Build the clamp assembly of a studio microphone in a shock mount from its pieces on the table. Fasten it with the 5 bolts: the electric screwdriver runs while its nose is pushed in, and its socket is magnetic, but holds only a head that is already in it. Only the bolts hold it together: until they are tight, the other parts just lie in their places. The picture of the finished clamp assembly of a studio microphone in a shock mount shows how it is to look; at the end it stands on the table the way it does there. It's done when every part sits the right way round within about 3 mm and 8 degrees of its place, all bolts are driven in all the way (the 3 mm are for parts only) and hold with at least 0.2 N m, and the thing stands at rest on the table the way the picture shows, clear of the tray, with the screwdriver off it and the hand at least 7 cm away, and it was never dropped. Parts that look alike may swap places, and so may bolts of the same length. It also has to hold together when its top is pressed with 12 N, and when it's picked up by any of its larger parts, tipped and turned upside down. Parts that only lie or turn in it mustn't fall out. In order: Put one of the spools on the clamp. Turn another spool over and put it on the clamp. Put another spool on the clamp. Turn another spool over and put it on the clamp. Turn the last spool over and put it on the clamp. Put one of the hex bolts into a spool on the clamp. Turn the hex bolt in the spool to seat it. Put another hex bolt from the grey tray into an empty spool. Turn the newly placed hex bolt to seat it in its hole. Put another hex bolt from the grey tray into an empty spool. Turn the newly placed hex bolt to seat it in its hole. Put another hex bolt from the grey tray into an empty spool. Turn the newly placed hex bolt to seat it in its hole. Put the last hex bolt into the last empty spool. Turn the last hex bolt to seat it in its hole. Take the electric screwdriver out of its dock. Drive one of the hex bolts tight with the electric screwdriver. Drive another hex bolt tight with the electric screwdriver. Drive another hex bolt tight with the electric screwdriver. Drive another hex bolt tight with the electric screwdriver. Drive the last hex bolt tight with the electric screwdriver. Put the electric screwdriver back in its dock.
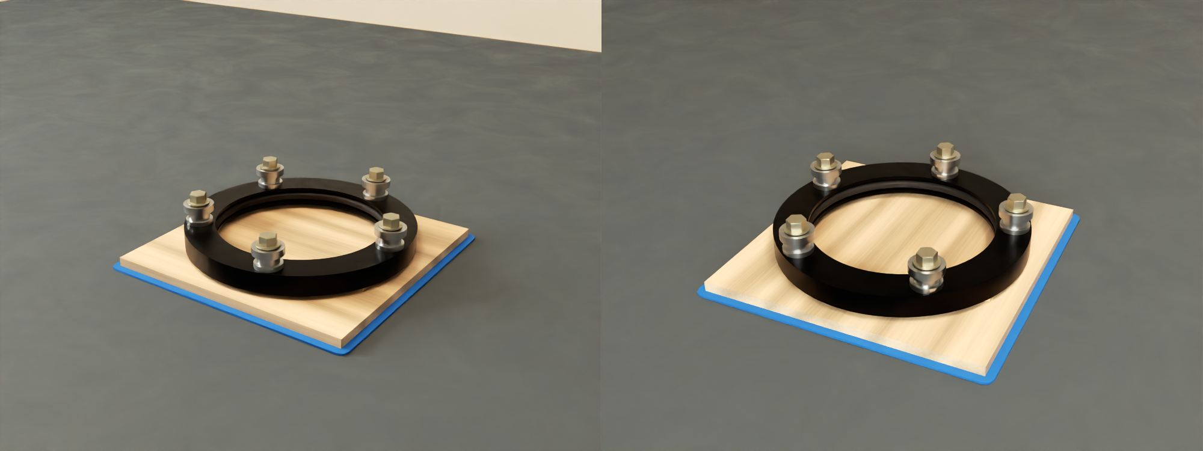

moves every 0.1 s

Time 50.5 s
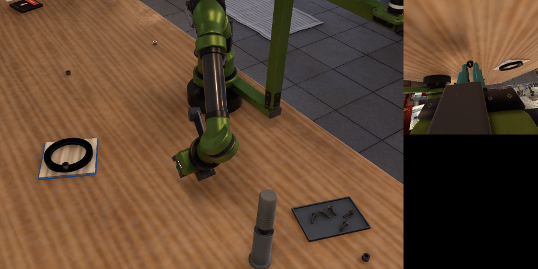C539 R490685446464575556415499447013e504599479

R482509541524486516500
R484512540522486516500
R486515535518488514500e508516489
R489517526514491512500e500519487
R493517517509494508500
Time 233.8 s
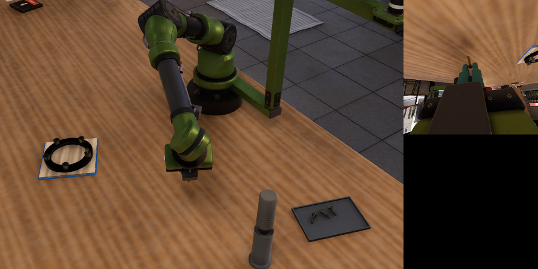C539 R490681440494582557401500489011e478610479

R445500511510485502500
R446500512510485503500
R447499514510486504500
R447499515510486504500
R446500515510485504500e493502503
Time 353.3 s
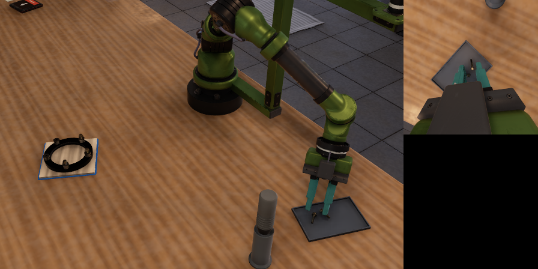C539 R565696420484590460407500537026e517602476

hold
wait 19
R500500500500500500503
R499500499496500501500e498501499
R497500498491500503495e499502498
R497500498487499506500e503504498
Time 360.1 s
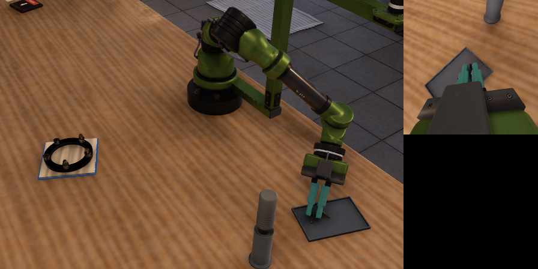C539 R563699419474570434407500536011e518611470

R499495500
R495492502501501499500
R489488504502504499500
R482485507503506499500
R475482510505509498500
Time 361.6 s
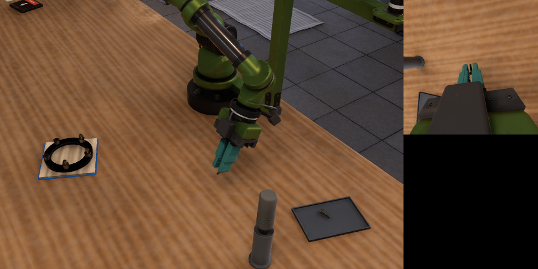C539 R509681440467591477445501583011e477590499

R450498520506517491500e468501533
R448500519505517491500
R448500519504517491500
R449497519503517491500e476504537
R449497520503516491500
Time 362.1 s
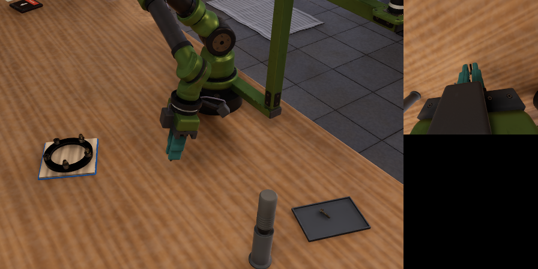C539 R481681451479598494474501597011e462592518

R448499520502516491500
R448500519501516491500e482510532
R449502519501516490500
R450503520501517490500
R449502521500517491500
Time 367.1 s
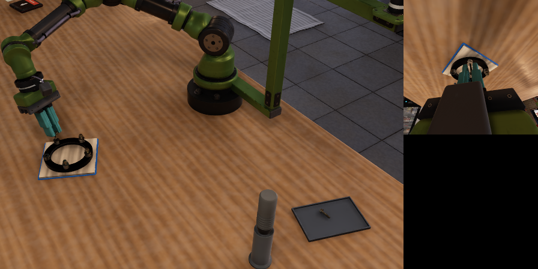C539 R404690482525595482557500582011e440619549

R500503500
hold
R500501500
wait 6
R500502499
R501501499
R501501499
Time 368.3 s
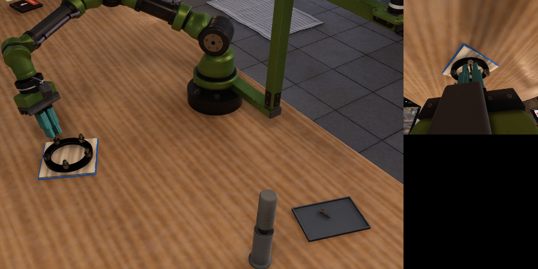C539 R405691482525595482557500582011e440619549

R502501499
R502501499498500498500
R501501500496500495500
R499501501494500492500
R499501500493500490500
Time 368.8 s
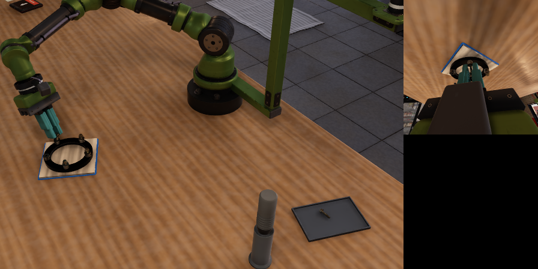C539 R405691481530593478557501582011e439622550

R499501501492500489500
R499501501492500489500
R499501501494500491500
R499500500496500493500
Re498509500
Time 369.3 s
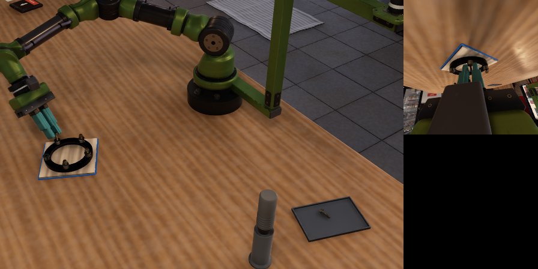C539 R405692482547582467558500582011e436630549

R500500500499500499500
hold
hold
hold
hold
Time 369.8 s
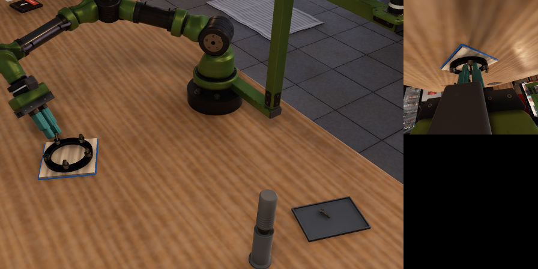C539 R405692482548581466558500582011e436631550

R499501500
R499502500
R501503500
R501503500
R501504500
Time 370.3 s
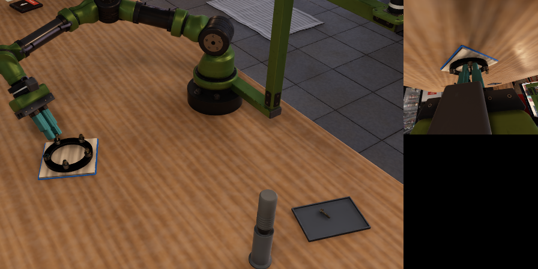C539 R405693482548581466558500582011e436632550

R500504500
hold
R500501500
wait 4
R500500500500500500519
hold
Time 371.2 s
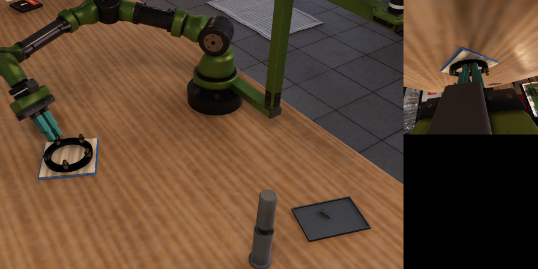C539 R405694482548581466558500582011e436632550

hold
hold
hold
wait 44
R500499499501496501500
R500498499502489503500
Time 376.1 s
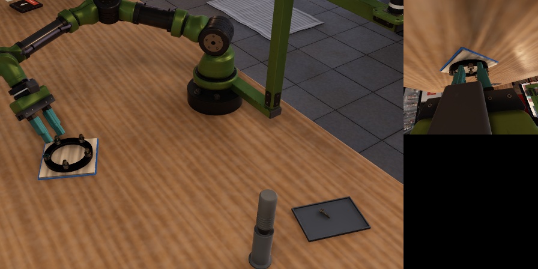C539 R405694482548582467556500583030e436632549

R500498499503478506500
R500499500503466509503
R502499499503457512500
R502498499502453514497e505485472
R501498499499451514500
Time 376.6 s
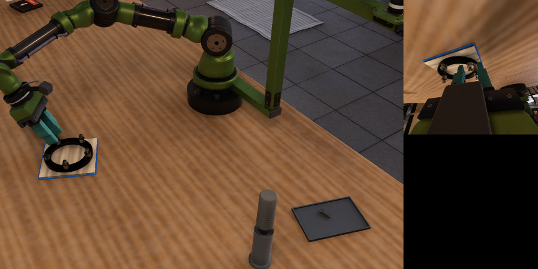C539 R405693481541591502495500600033e437626533

R501499499496451514493
R501499500494451513500e507480507
R500499499492451512492
R500499499489451510500
R501500499488451508500e504491528
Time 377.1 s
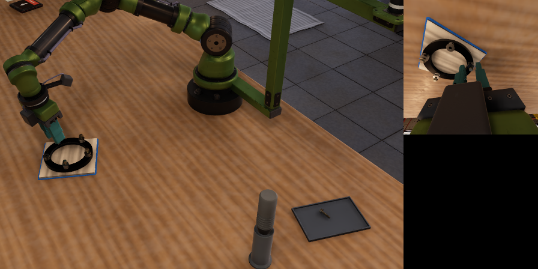C539 R405693481512598515423500564025e440616537

R500501499488456505500
R500502499490464503500
R501501500493476501500
R501501500496488500500
hold
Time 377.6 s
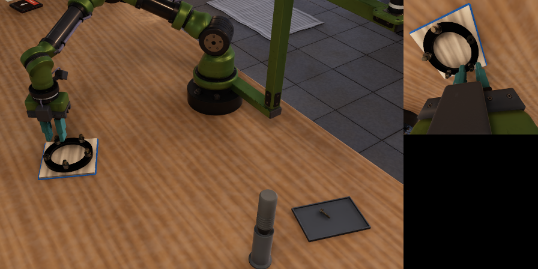C539 R406693480499600500400499503025e441616547

R500501500500499500500
hold
hold
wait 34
R500500501
hold
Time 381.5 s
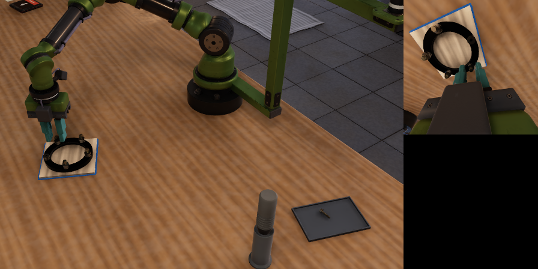C539 R406693481499600500400499502025e441616547

R500501501
R500501500500500500475
hold
R500500500
hold
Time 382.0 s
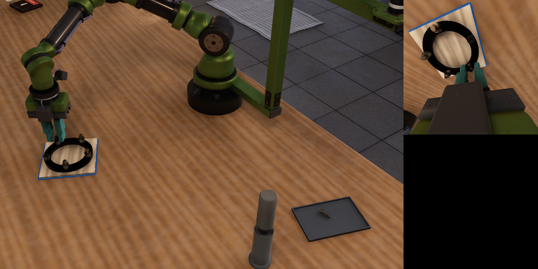C539 R406694481499600500400499502019e441616547

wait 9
R500501500
R500502501
hold
hold
hold
hold
hold
hold
hold
hold
R501500500
R501499499
R500500498
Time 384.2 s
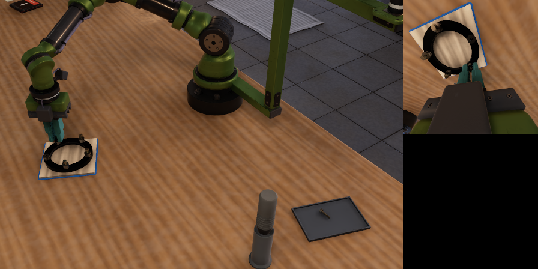C539 R406694481499600500400499502011e441616547

R500502498e498505500
R500503499
R500502500
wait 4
R500500501
R499500501
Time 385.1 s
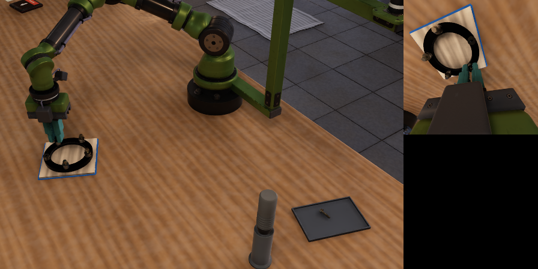C539 R406694480499600500400499502011e441617547

R499501501
hold
R501502501
hold
hold
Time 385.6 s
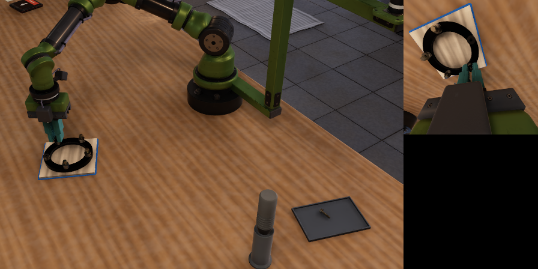C539 R406694481499600500400499502011e441617548

R500502500
hold
hold
R501500500
hold
R501500499
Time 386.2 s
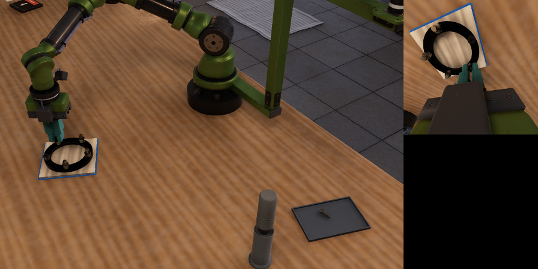C539 R406694481499600500400499502011e441616547

R500501499
hold
hold
hold
hold
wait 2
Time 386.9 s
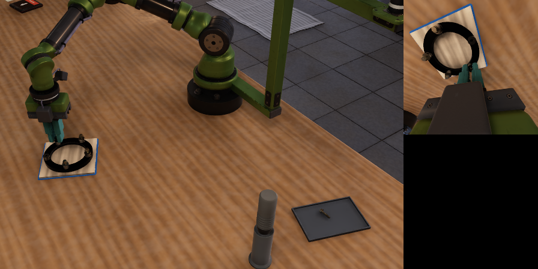C539 R406694480499600500400499502011e441616547

R499500501
hold
hold
R499501500
hold
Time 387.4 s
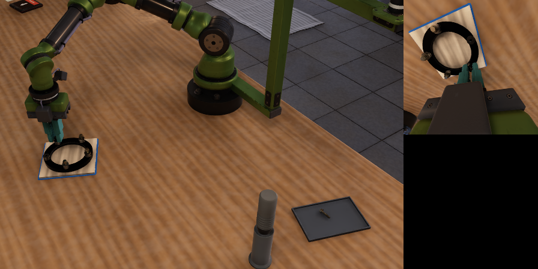C539 R405694481499600500400499502011e441617547

hold
hold
hold
hold
R500501500500500500515
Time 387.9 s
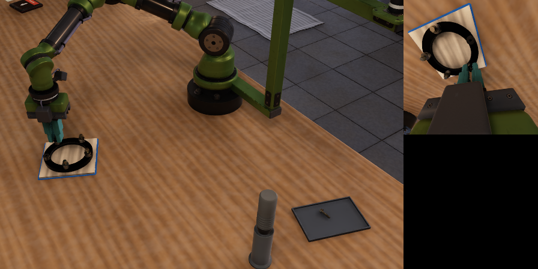C539 R405694481499600500400499502011e441617547

hold
hold
hold
hold
hold
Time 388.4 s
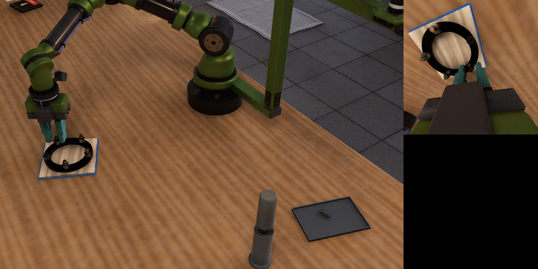C539 R405694481499600500400499502026e440617547

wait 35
R500499500500500500503
R501499501
R501499501500500500483
hold
hold
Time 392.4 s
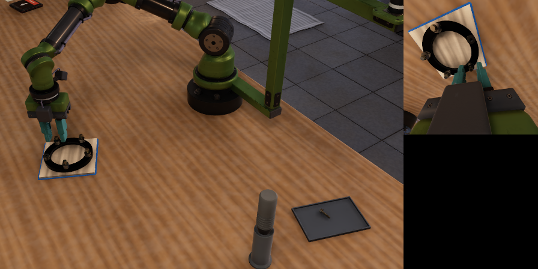C539 R406694481499600500400499502022e441616548

hold
hold
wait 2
R500501500
R499501500500503500500
R499501500500511500500
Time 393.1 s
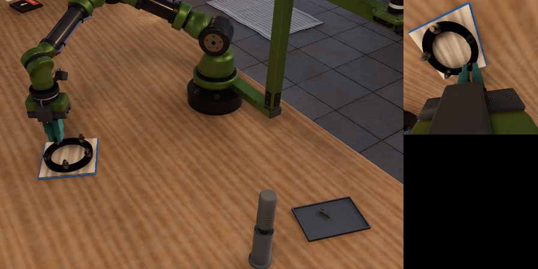C539 R406694481499600500400499505011e441616547

R499501500500522500500
R499501500500537500500e499502500
R500501500500549500500
R500501500500555500500e500501501
R500501500500556500500
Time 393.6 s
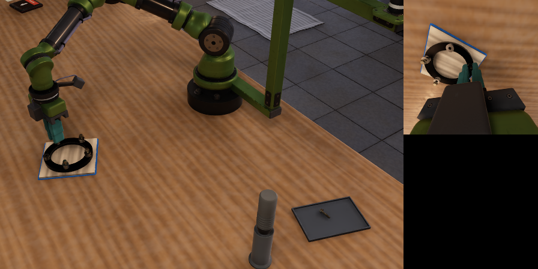C539 R406694481500600500434500575011e441616547

R500501500500556500500e500500500
R499501500500555501500
R499501500500555500500e500500500
R499501500500556500500
R499501500500556500500e500501500
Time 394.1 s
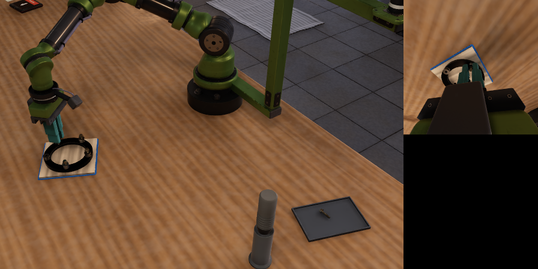C539 R406694481500600500531500595011e441615547

R499501500500556501500
R499501500500556501500e500500500
R499501500500556500500
R499501501500556500500e500500501
R499501501500555501500
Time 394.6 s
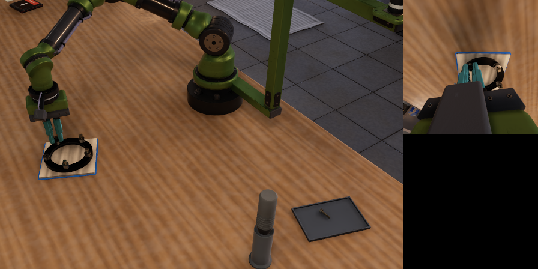C539 R405694481500600500595500532011e441615546

R500501501500555501500
R500501501500551500500e500499500
R500501500500535500500
R500501500500518500500
R500501500500510500500
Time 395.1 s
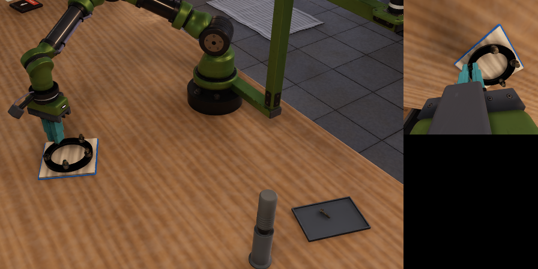C539 R405694481499600500591501459011e441614546

R500501500500508500500
R500501500500507500500
R500501500500507500500
R500501500500508500500
R500500500500508500500
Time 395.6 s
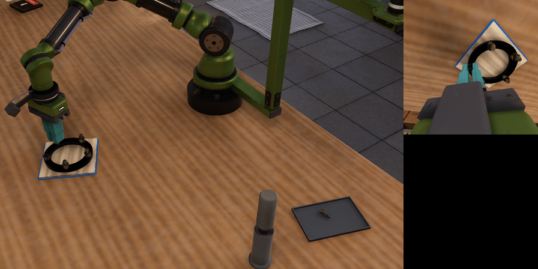C539 R405694481499600500585501447011e442614546

R500500500500508500500
R500500500500508500500e499502501
R502502500501507500500e501498498
R506506499502506498500e511477479
R503503500501508499500e524458462
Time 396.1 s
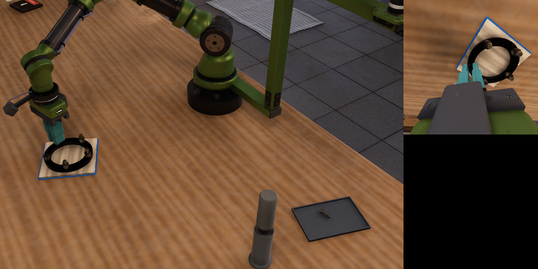C539 R406695481500600502575501434011e443610542

R500499500499513500500e526462464
R500499500499518500500e524472464
R500499499500520500500e525478461
R500499499500520501500e524483460
R500498499500519501500e523489463
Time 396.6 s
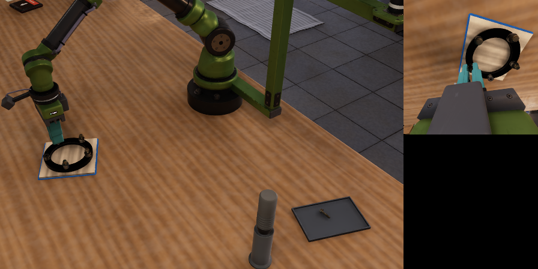C539 R406695481500600500552500415011e457595522

R500498499500520500500e522494463
R501498500500524500500e523498459
R501499500500527500500e525503456
R501499500500528500500e524509455
R501499500501527500500e523515456
